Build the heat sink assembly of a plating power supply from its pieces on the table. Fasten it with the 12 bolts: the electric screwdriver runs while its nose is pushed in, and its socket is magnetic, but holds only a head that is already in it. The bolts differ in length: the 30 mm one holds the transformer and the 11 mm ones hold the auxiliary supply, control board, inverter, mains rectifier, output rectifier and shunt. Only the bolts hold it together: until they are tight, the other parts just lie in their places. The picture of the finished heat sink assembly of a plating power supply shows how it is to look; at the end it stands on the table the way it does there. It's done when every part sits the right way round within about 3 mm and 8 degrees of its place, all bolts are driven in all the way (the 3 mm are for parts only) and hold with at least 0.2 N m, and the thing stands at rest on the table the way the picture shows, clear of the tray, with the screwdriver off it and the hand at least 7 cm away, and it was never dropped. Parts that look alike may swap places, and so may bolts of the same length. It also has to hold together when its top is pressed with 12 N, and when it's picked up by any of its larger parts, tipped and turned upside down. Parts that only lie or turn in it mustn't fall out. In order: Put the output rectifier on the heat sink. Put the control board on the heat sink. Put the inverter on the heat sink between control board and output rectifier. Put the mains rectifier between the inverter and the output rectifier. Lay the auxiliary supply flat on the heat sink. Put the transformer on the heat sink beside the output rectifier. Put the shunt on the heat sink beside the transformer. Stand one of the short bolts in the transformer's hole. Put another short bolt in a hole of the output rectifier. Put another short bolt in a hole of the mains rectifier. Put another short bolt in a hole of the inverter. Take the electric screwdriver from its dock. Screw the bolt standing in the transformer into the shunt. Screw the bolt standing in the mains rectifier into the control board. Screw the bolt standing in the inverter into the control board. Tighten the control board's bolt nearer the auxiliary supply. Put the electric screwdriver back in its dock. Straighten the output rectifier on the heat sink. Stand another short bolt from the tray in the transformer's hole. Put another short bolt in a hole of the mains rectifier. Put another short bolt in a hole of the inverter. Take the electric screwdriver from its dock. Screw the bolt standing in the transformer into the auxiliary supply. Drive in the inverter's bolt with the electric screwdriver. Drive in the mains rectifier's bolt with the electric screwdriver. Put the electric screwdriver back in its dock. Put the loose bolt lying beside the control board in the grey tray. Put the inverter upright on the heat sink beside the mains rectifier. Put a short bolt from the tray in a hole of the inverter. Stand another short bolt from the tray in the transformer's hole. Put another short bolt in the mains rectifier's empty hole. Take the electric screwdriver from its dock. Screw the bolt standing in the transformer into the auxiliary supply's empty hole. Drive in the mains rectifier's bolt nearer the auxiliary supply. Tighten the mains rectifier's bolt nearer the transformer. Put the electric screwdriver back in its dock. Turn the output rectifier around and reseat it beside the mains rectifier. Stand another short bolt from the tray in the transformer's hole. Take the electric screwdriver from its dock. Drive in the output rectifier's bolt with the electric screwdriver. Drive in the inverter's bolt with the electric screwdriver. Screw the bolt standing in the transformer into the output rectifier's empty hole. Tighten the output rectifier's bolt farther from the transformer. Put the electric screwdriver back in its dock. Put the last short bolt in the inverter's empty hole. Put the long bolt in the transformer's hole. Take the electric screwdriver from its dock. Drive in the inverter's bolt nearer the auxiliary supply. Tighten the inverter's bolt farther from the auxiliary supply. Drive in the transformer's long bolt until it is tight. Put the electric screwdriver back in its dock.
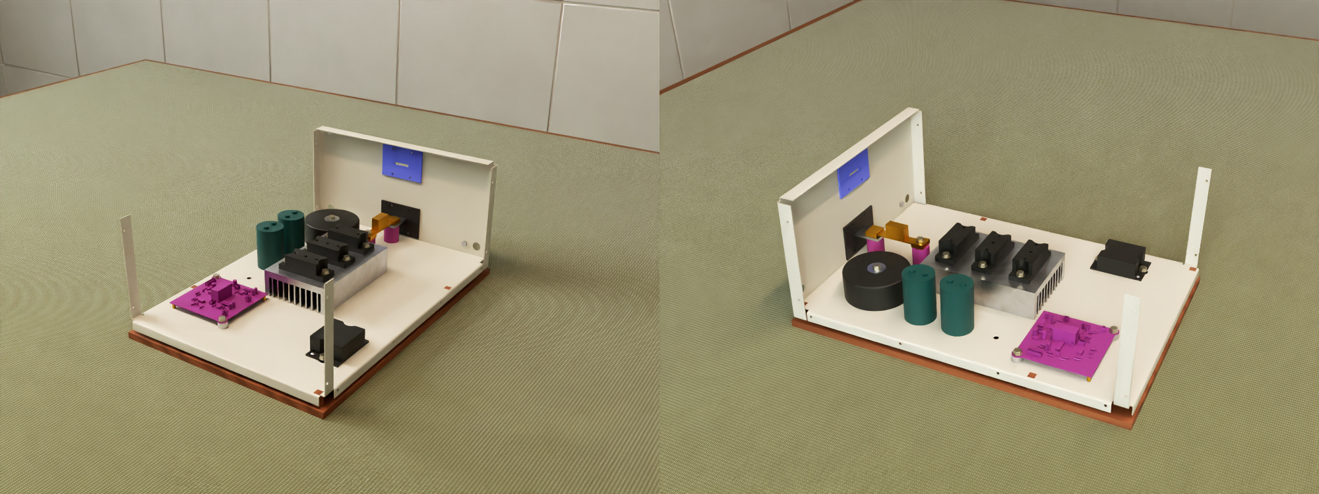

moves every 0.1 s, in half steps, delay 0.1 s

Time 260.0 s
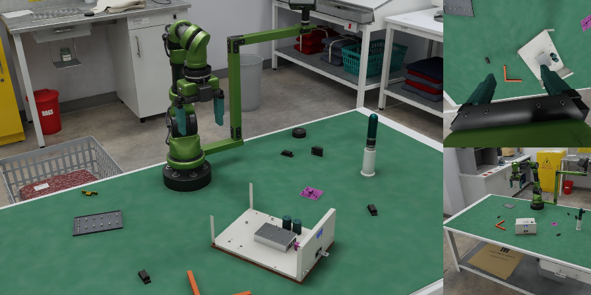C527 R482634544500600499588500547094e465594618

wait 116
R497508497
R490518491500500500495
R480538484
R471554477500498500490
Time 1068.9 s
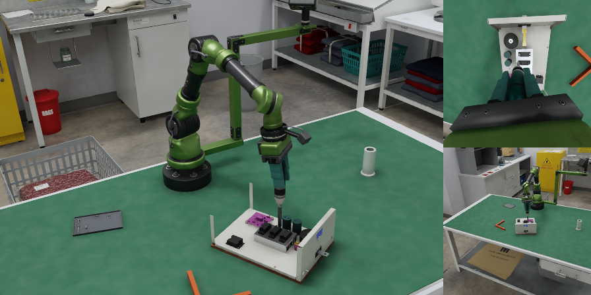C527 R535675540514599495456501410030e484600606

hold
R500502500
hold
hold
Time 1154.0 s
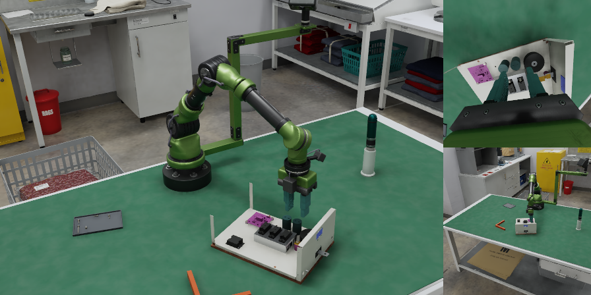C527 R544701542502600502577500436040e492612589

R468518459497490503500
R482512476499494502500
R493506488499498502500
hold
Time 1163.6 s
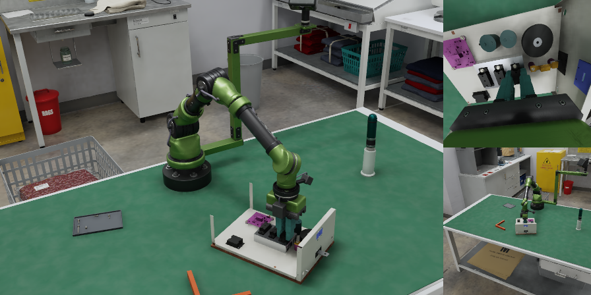C527 R536712531500600500582500442017e491618582

R498502499
hold
hold
hold
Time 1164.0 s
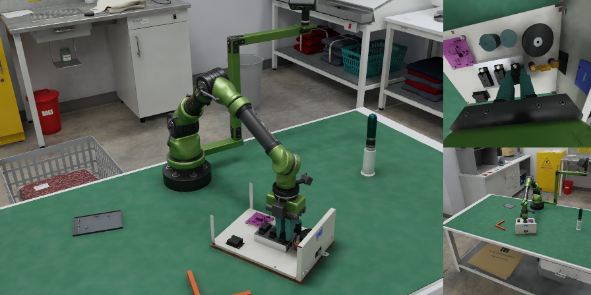C527 R536712531500600500582500442017e490618582

hold
hold
R501500502
R505500506500498500500
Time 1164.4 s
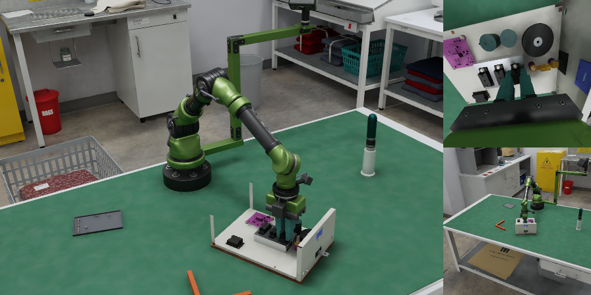C527 R536712531500600500582500442017e490618582

R505500506
hold
hold
hold
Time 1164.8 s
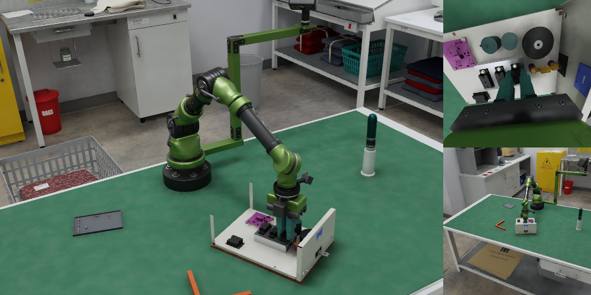C527 R537712532500600500582500443017e491618582

hold
hold
hold
hold
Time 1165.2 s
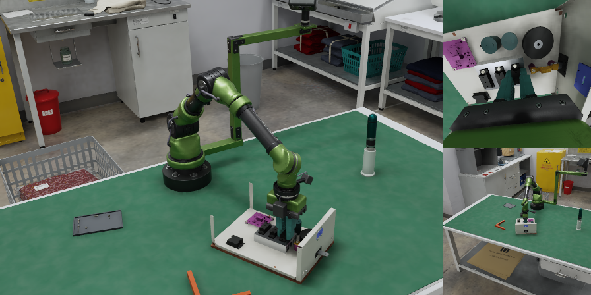C527 R537712532500600500582500443017e491618582

R501500498
hold
hold
hold
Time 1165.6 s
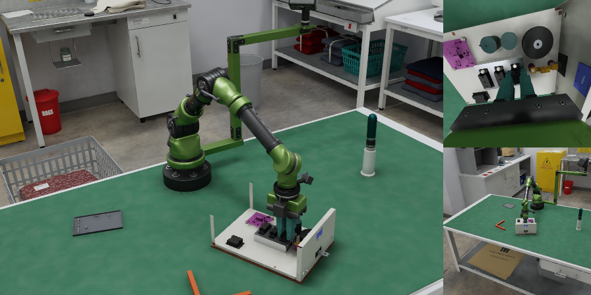C527 R537712532500600500582500443017e491618582

hold
hold
R498498501
hold
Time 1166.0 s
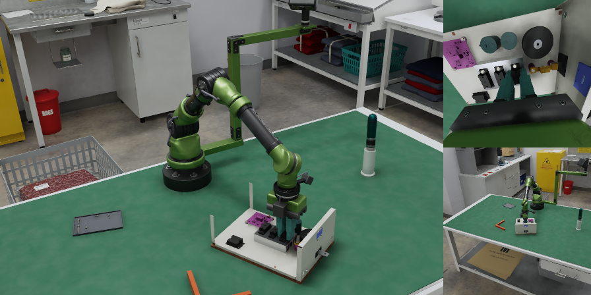C527 R537712532500600500582500443017e491618582

R498500499
hold
hold
hold
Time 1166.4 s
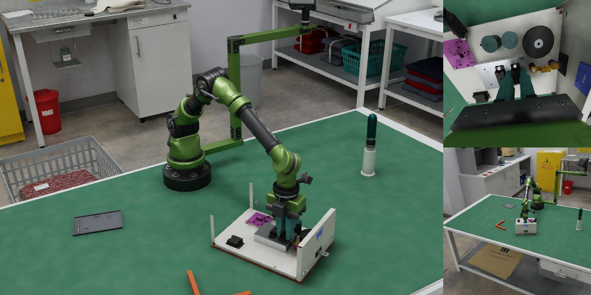C527 R536712532500600500582500443017e490618582

hold
hold
R502502501
R502504501
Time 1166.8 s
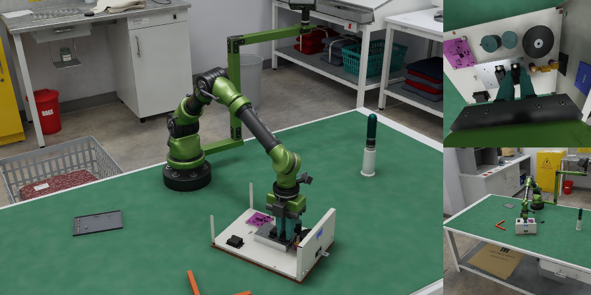C527 R536712532500600500582500443017e490618582

R500506500
hold
R500504500
hold
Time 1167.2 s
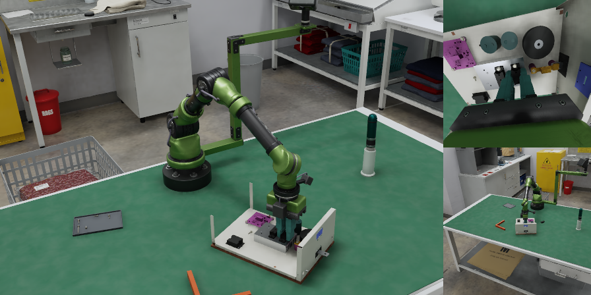C527 R537712532500600500582500443017e491618582

R500502500
hold
R500500500
hold
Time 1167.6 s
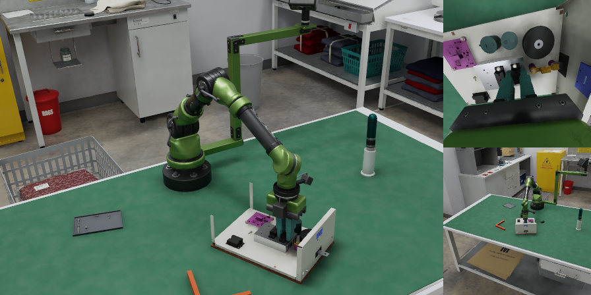C527 R537712532500600500582500443017e491618582

hold
hold
hold
hold
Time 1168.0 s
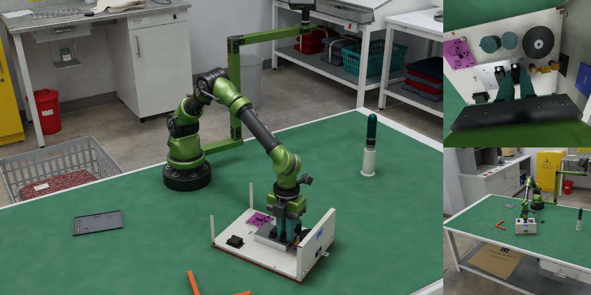C527 R537712532500600500582500443017e491618582

Re516498511
hold
hold
hold
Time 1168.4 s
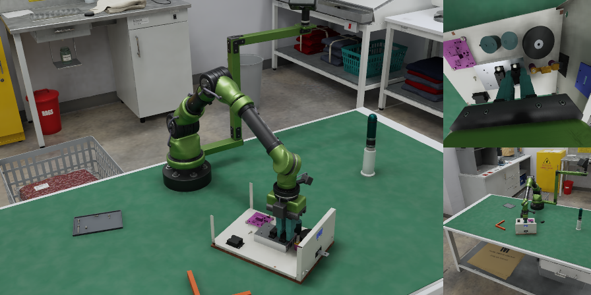C527 R537712532500600500582500443017e493618583

hold
hold
hold
R499502502
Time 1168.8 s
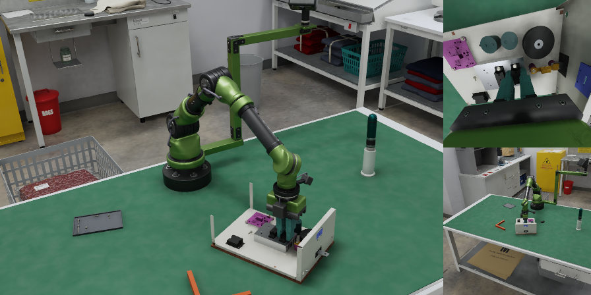C527 R537712532500600500582500443017e493618583

hold
hold
hold
hold
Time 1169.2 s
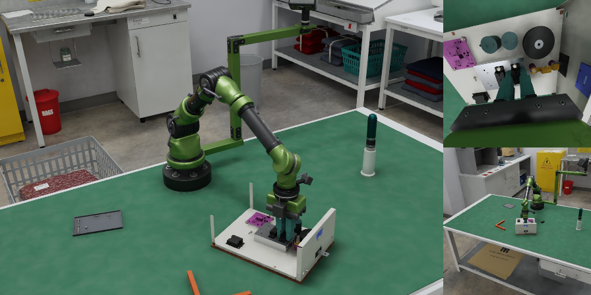C527 R536712532500600500582500443017e493618583

Re509500505
R500502500500500500496
R500502500500500500509
R500502500500500500515
R500502500500500500505
